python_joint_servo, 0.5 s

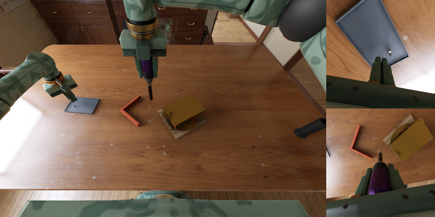R joints 116 2 -95 78 -108 108 -139, 488 47 270, 0 0 -100, 0 -100 0, 34. L joints 68 47 -57 56 99 -102 -105, 576 459 33, 0 0 -100, -63 78 0, 3. Torso joints 272. Base. Head 0 55. Camera 166 0 536, 57 0 -82, 0 -100 0
right.servo_j([2.029, 0.040, -1.657, 1.363, -1.893, 1.890, -2.434])
right.gripper.move(0.034)
left.servo_j([1.187, 0.813, -0.994, 0.976, 1.732, -1.785, -1.835])
left.gripper.move(0.003)
torso.move(0.272)
base.move(0.000, 0.000, 0.000)
head.move(-0.001, 0.960)

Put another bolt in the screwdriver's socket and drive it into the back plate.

right.servo_j([2.031, 0.040, -1.656, 1.363, -1.892, 1.892, -2.433])
right.gripper.move(0.000)
left.servo_j([1.140, 0.865, -0.971, 1.120, 1.847, -1.759, -1.401])
left.gripper.move(0.000)
